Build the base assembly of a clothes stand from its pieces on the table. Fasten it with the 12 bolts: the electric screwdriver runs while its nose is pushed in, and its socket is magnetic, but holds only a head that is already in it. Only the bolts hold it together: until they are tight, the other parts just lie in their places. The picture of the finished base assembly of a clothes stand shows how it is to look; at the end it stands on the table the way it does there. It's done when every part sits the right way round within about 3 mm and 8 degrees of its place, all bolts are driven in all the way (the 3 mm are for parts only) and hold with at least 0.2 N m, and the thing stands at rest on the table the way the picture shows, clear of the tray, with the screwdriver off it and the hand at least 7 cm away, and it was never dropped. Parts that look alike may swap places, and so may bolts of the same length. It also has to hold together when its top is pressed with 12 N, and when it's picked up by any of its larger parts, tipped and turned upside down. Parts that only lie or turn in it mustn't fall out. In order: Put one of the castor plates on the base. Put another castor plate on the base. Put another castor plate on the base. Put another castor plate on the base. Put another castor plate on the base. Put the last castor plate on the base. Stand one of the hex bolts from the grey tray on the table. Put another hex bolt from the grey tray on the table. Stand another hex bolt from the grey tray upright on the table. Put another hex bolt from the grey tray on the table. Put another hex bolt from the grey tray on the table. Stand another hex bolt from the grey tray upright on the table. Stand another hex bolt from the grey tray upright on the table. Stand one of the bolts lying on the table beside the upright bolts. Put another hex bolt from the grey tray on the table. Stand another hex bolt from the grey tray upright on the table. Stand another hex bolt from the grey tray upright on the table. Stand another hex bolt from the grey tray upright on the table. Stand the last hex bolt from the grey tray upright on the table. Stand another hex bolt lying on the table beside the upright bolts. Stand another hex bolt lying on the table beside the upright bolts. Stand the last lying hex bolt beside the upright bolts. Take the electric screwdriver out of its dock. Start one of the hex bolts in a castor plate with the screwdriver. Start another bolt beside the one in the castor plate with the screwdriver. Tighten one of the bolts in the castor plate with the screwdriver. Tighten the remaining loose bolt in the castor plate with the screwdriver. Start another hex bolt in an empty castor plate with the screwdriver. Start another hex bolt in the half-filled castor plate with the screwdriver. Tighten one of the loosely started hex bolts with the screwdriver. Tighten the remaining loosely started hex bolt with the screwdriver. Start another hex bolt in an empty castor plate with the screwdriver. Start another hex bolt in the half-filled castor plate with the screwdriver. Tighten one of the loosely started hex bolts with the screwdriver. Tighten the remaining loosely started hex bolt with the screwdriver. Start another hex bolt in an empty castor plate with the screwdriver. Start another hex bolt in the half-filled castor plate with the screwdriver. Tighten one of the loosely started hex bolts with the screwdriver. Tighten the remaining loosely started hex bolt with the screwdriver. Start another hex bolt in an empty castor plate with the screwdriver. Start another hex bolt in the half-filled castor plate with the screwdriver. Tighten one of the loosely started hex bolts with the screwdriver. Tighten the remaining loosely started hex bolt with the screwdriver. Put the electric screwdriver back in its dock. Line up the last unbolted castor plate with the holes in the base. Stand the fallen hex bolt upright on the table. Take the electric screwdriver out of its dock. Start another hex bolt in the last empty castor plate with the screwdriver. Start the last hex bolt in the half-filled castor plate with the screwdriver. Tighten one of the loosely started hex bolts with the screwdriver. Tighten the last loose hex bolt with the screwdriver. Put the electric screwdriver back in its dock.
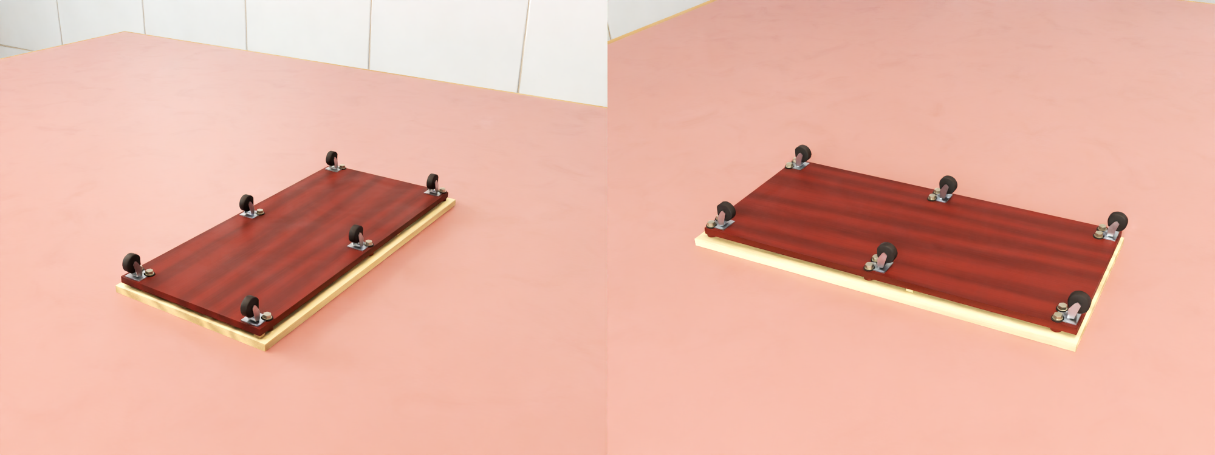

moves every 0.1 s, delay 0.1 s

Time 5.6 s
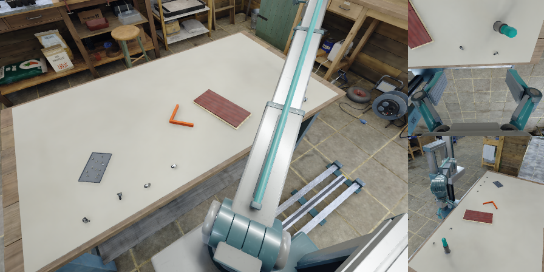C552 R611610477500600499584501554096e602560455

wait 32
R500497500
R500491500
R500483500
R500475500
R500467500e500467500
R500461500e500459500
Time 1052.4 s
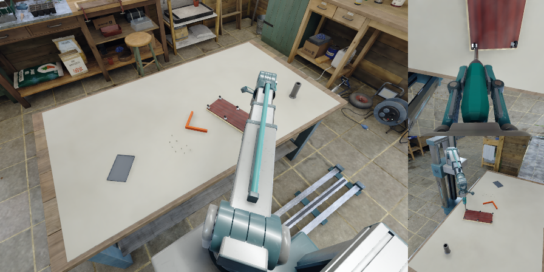C552 R565688429496600503567500574028e560630403

R504501500500500504500
R507501500500500506500
R510501501499499509500
R513502503497499512500
R514503503497499513500
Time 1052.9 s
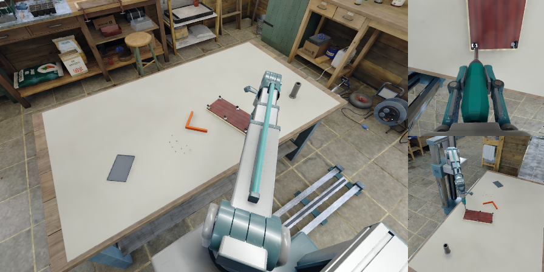C552 R567688429489599503567506574028e565630403

R515503502498500514500
R515504500500500514500
R515504498501500514500
R514505498502500513500
R513504498501500512500
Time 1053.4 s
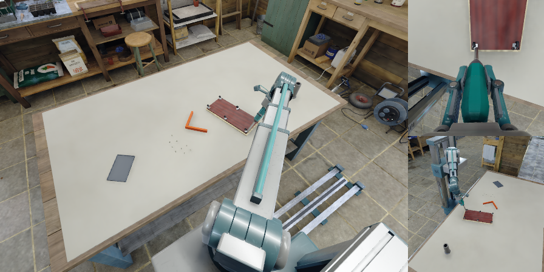C552 R573689429470596501564519574028e579633406

R510504499501500510500
R507503499500500507500
R504501499500499504500
R502499500
R502498500
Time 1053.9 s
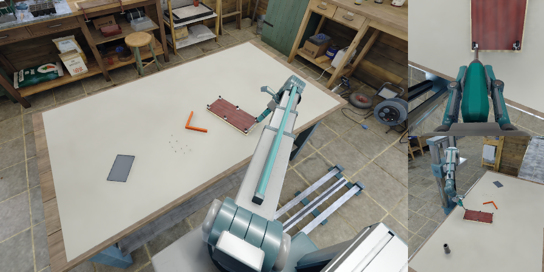C552 R577691429460592503562525575028e588636405

R502496500
R502496499
hold
hold
hold
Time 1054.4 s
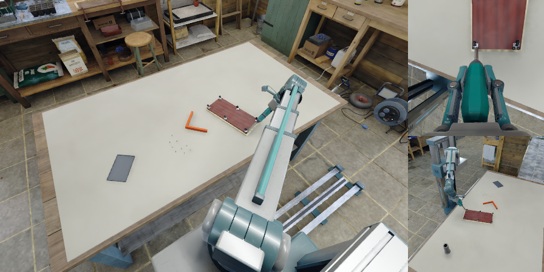C552 R577690429460592502561525575028e589636405

hold
hold
hold
hold
hold
hold
hold
hold
hold
hold
hold
R500499500
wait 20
R500495500
R500485500
R496473501
R487461503498500499500
R476453505497500498500
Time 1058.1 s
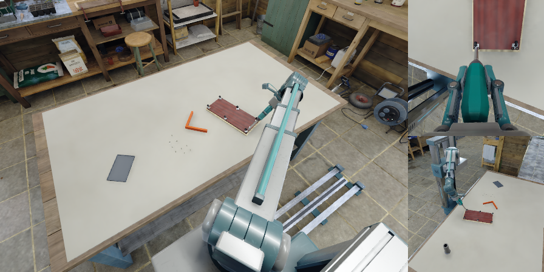C552 R577685429460592502561525575028e589633405

R467448507496500496500
R459447509496500496500
R452449510496499496500
R445455511496499496500
R440464510496499495500
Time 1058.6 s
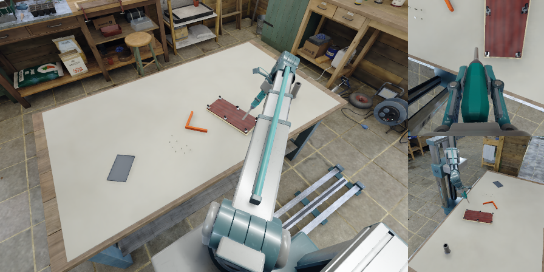C552 R563665432465594497562526574028e576615409

R436474508496500494500
R432485506497500494500
R429492504497500494500
R429497502498499494500
R430498499498499494500
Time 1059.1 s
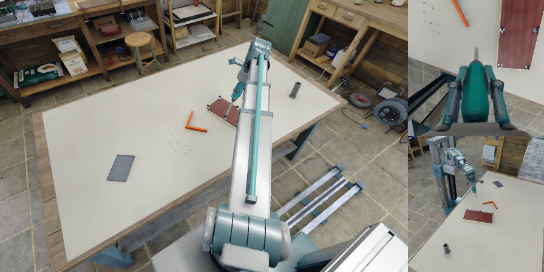C552 R537657435473596492564524573028e551606414

R431499498499499494500
R431499496499500494500
R431499494499500494500
R431498491500500493500
R431498487500500494500
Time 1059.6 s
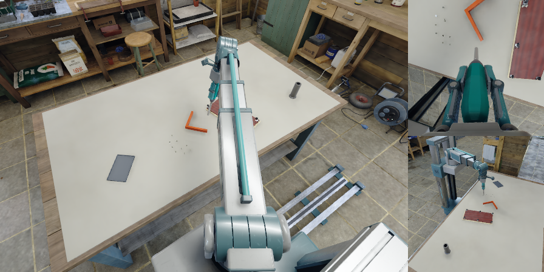C552 R510657434483598490566519573028e523605414

R430498484501500494500
R430498482501500494500
R431501480502500494500
R433507478502500495500
R436516477502500495500
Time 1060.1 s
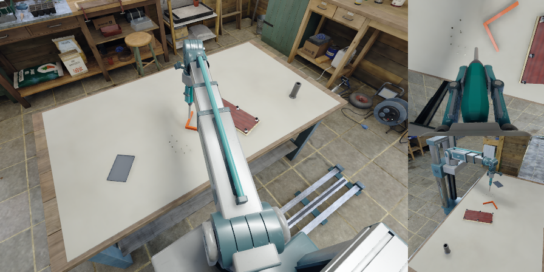C552 R482657427492599492567511573028e496604408

R441528477502500496500
R448539479502500496500
R455548480503500497500
R462550482503499497500
R468549484
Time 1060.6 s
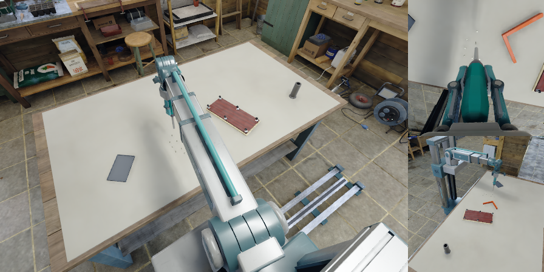C552 R461670419498600495568505574028e473613399

R474544487502500498500
R481538490
R487529493501500499500
R493518496
hold
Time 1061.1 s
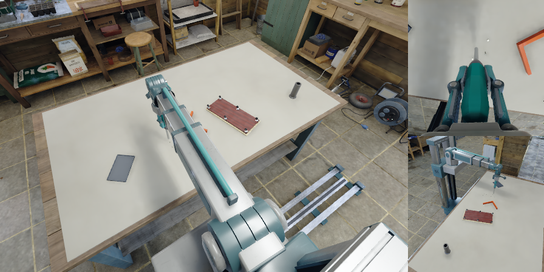C552 R452686414501600498567501574028e464628393

hold
hold
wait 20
R502501498
R505504496
R507506494499500501500
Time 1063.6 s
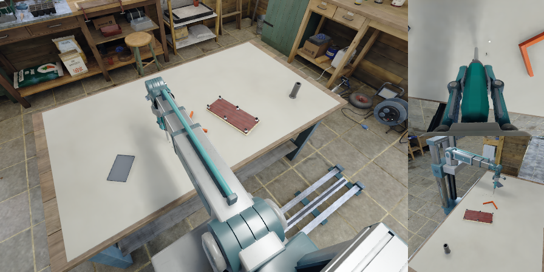C552 R452688414501600498567501574028e463630393

hold
hold
R501500499
hold
hold
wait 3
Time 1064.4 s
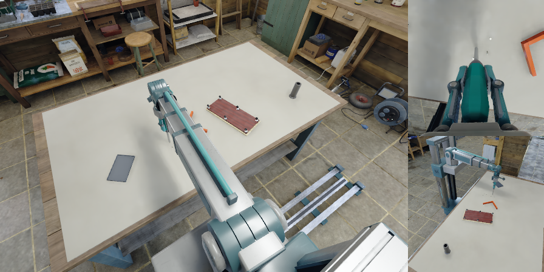C552 R453689412500600497567502574028e465631392

hold
hold
R500501500
R500502500
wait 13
R500500500
R500501500
hold
hold
hold
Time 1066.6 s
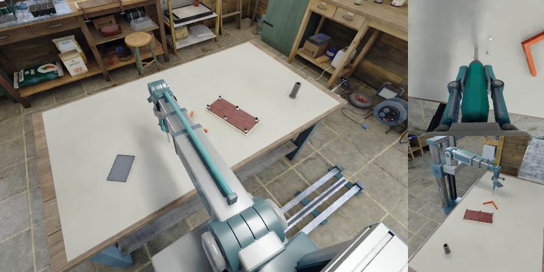C552 R453690412500600497567502574028e465632392

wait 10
R501503500
R501504500
R501506500
hold
hold
hold
hold
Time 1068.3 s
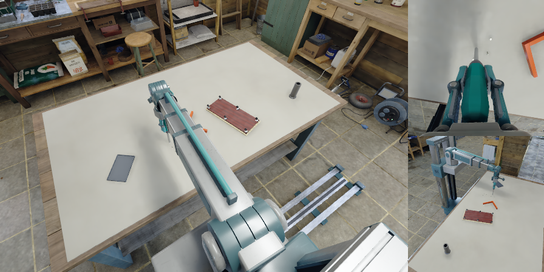C552 R453691413499600497567503574028e465632392

hold
hold
R500502500
R500500500
R500499501
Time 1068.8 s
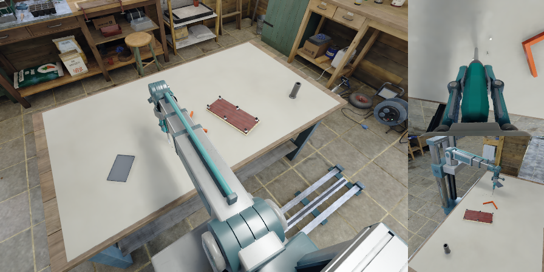C552 R454691413500600497567503574028e465632392

hold
hold
hold
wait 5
R500501500500498500500
R499501500500491500500
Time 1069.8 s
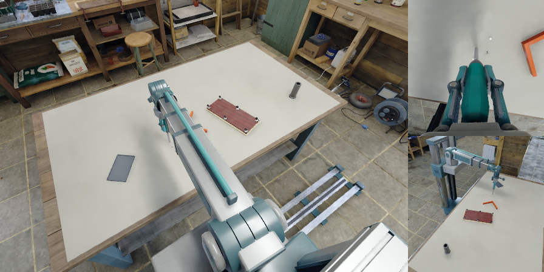C552 R454690413500600497567503574028e465632392

R499501500500484500500
R499502500500479500500
R499502500500476500500
R500502500500474500500
R500501500500474500500
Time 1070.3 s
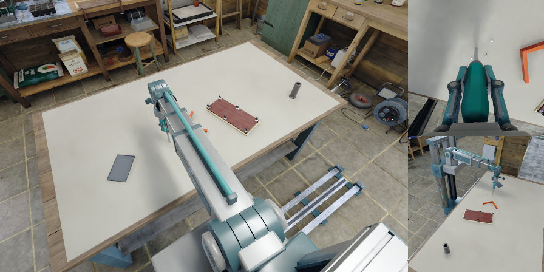C552 R453690413500600496552503585028e465632392

R500501500500475500500
R500501500500479500500
R500501500500486500500
hold
hold
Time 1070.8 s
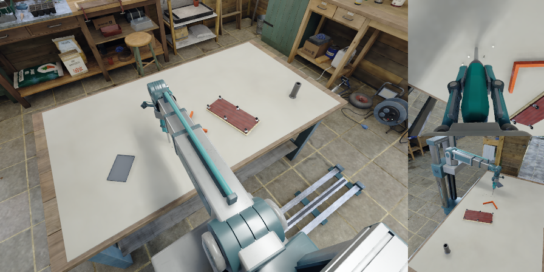C552 R453691412501600496524503597028e464632392

hold
hold
hold
hold
hold
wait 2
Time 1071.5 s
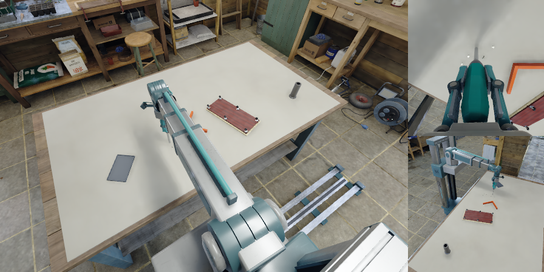C552 R453691412501600496521503598028e464632392

hold
hold
hold
hold
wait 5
R500498500
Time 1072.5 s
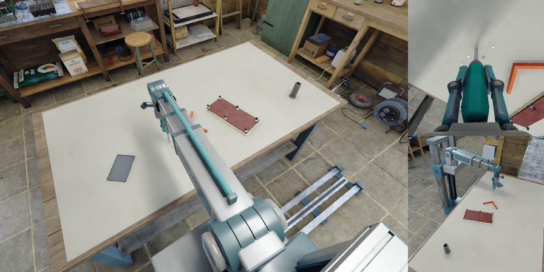C552 R453691412501600496521503598028e464632392

R500496500
R500493500
R501487500
R503479500
R509469501500502500500
R518461502501503500500
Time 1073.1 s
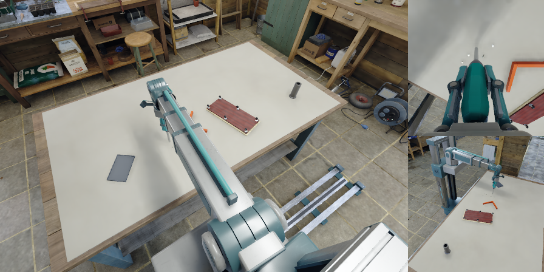C552 R454687412501600496521503598028e465629392

R532461503501505500500
R546467504501506501500
R558476505500508501500
R565484506500508501500
R567490507501509500500
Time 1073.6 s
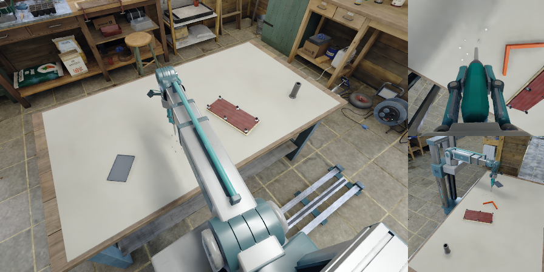C552 R466674414500600497528503596028e476618392

R568493507501509500500
R567495508501510500500
R568496508501510501500
R567497508501510501500
R567497508501510501500
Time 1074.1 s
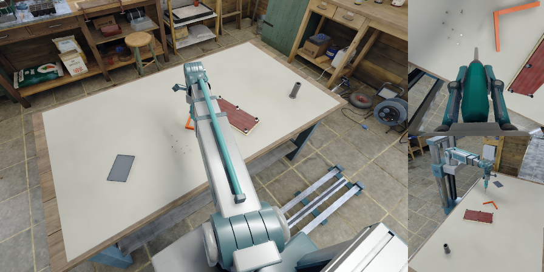C552 R493671417498600498540503592028e499616393

R567497507501510500500
R567498507501510500500
R568500507501510500500
R570501508501510501500
R570501508501510501500
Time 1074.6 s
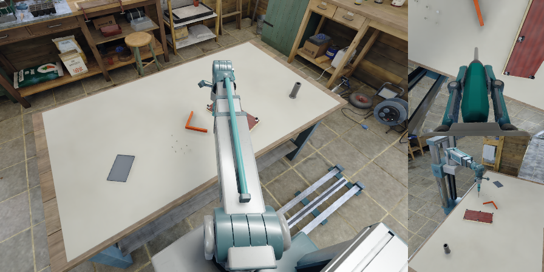C552 R519670420496600500552502586028e522615395

R570502507501510501500
R567503507501509500500
R565505507501508500500
R559509507501507500500
R552514507500506500500
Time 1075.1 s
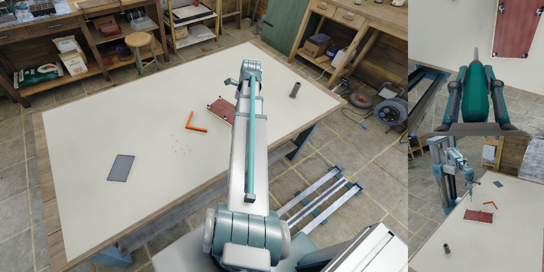C552 R546672423495600501562502578028e545616397

R540519506500505500500
R528522505
R517519503
hold
hold
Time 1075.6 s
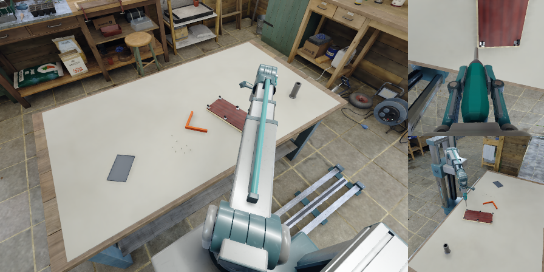C552 R561679425494600502567502574028e558622400

hold
hold
hold
hold
hold
hold
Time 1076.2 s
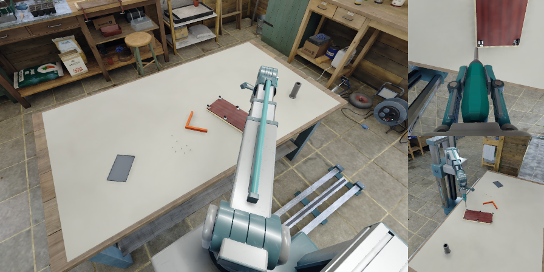C552 R562680426495600502567502574028e559623400

hold
hold
hold
hold
hold
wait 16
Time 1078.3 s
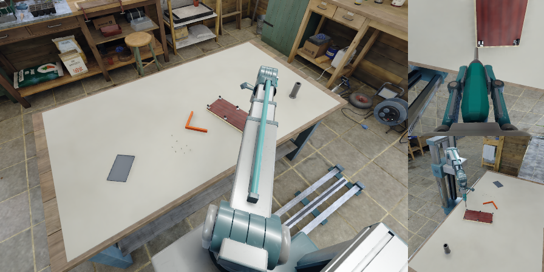C552 R562680426495600502567502574028e559623400

hold
hold
hold
hold
hold
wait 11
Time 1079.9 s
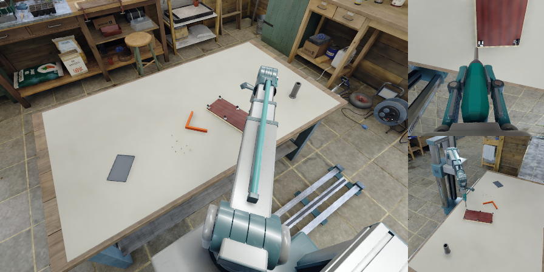C552 R562680426495600502567502574028e559623400

R500502501
R501510503
R503518505500500499500
R503519505
R502513503
R501506501
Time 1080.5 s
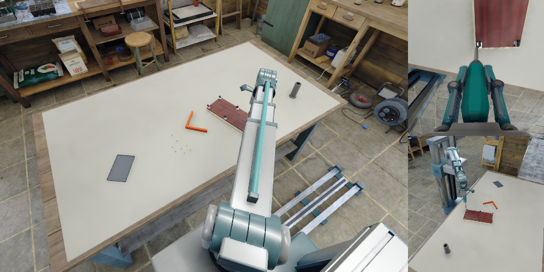C552 R563685427495600502567502574028e559627401

hold
hold
hold
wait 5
R500501500
R500504500
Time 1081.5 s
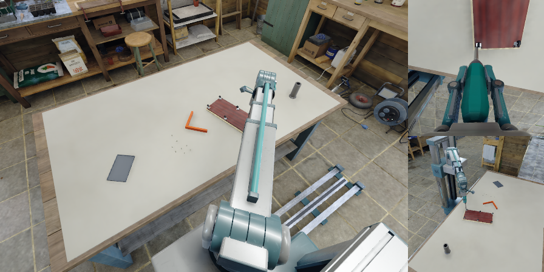C552 R563686427496600502567502574028e559629401

R500506500
R500507500
R500505500
R500499500
hold
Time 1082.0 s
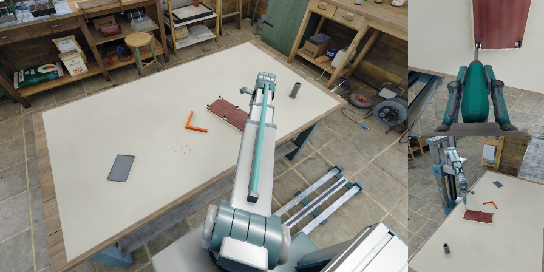C552 R563688427496600502567502574028e559630402

hold
hold
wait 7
R500501500
R500503500
R500505500
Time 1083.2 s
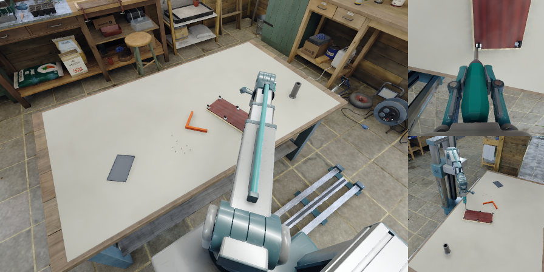C552 R563688427496600502567502574028e559630401

R500506500
hold
hold
R500504500
hold
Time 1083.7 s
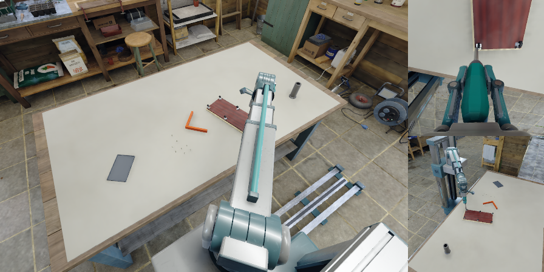C552 R563689427495600502567501574028e559631402

hold
hold
hold
hold
hold
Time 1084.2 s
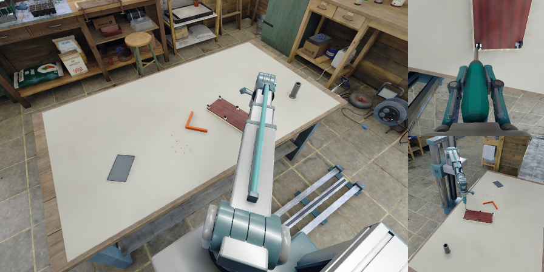C552 R563689427495600502567501574028e559631402

hold
R500502500
R500500500
R500499499
R501499499
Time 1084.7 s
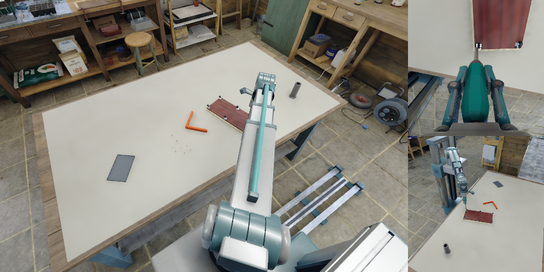C552 R563688427495600502567501574028e559631402

hold
hold
R500500500
hold
hold
hold
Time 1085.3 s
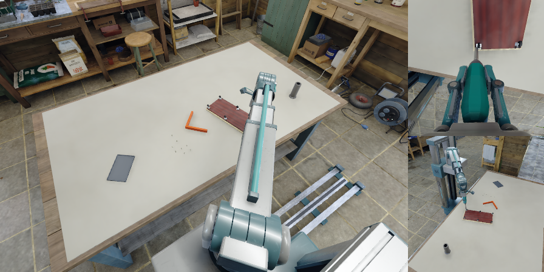C552 R563688427495600502567501574028e559630401

hold
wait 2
R501500499500500500500
R501500498501500501500
R502501496503500501500
R502501494505500501500
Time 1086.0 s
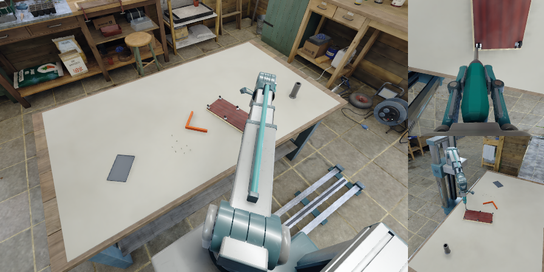C552 R563688427495600503567501574028e560630401

R501501491508501500500
R499502488510501499500
R498503486513501498500
R499503485514500499500
R501504485514500501500
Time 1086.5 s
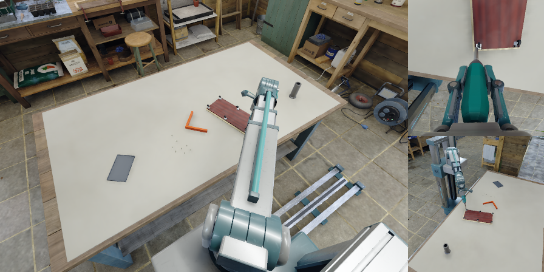C552 R563689423495599514568493573028e559631391

R503504485514500502500
R503504486513500503500
R502504488511500502500
R502504490509500502500
R501503493506500501500
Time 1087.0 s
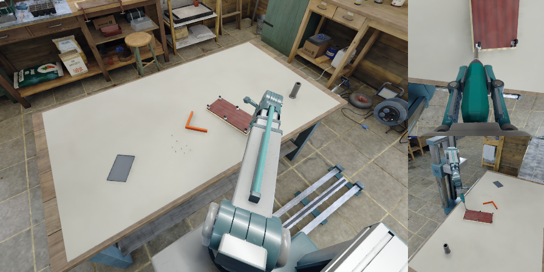C552 R564690417492594532568481571028e560634375

R501501495504500501500
hold
R501498498
R501497498
R500496498
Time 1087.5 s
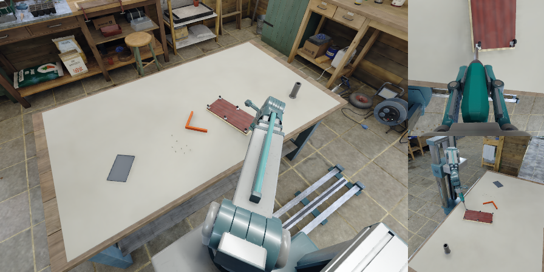C552 R564691415491592538568478570028e561635370

hold
R500498499
hold
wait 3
R500498501499500500500
R500495505495500500500
